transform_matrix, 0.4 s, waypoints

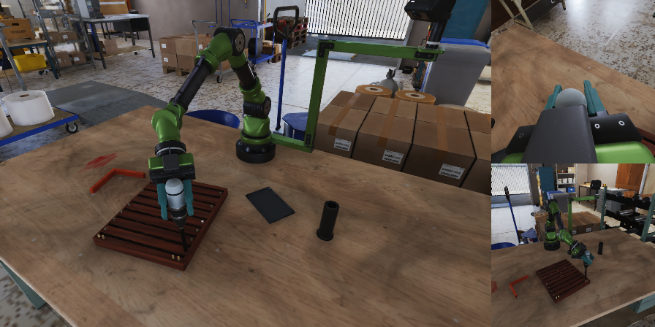R 584 126 193, 57 57 -59, 71 -71 0, 41. Camera 871 459 586, -72 -42 -54, -51 86 1
matrix: 0.417 0.705 0.573 0.584 0.413 -0.709 0.572 0.126 0.810 -0.002 -0.587 0.193; gripper: 0.041

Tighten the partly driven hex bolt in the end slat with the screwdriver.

matrix: 0.414 0.705 0.576 0.584 0.415 -0.709 0.570 0.126 0.810 0.003 -0.587 0.185; gripper: 0.032
